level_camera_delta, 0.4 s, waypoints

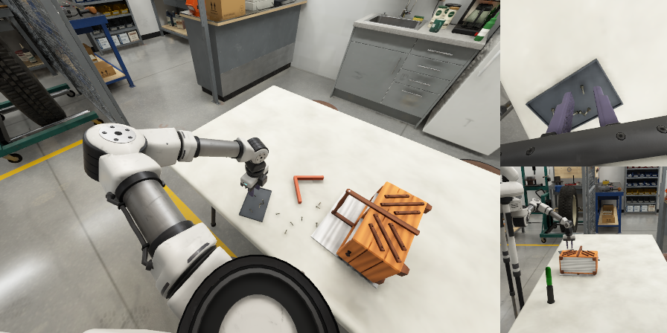R 17 641 429, 0 100 1, 62 -1 79, 31. Base. Head 5 49. Camera 682, 0 76 65, 100 0 0

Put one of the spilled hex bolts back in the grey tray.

R559466489497495495504 B500500500
